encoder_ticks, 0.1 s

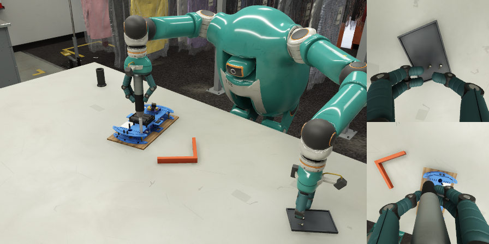R joints 116 38 -60 63 85 -105 110, 617 -74 183, 1 0 -100, 50 -87 1, 21, tips 0 -19 145, 12 20 146, -12 18 146. L joints 90 78 -68 58 -84 81 15, 583 514 26, -1 0 -100, 97 25 -1, 14, tips 0 16 130, 12 -15 130, -12 -15 130. Torso joints 375. Base. Camera 1273 739 651, -64 -60 -48, -68 73 0
3367,2480,1368,2766,3019,857,3302,21,0,-19,145,12,20,146,-12,18,146,3067,2933,1272,2705,1090,2974,2224,14,0,16,130,12,-15,130,-12,-15,130,375,0,0,2048

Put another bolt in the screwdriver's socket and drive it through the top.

3355,2477,1372,2768,3010,860,3302,6,0,7,133,12,-4,137,-12,-1,138,3069,2932,1272,2702,1089,2975,2223,14,0,16,130,12,-15,130,-12,-15,130,375,0,0,2048
